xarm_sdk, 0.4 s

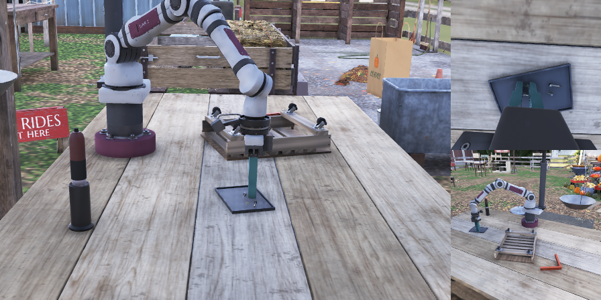R 343 -367 16, 0 0 -100, -4 -100 0, 11. Camera 271 -1607 475, 1 96 -28, 100 0 2
arm.set_servo_cartesian([343.3, -366.8, 15.6, 179.9, 0.0, -2.2])
arm.set_gripper_position(113)

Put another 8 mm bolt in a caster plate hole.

arm.set_servo_cartesian([352.3, -354.2, 28.3, 179.9, -0.1, -3.5])
arm.set_gripper_position(77)
